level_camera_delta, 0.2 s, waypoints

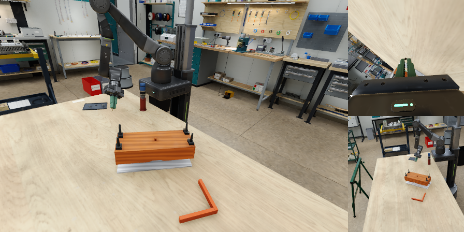R -325 463 930, 10 65 -76, 67 52 53, 6. Base. Camera 552, 3 48 88, 100 -7 0

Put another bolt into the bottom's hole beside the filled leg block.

R536489474500465516494
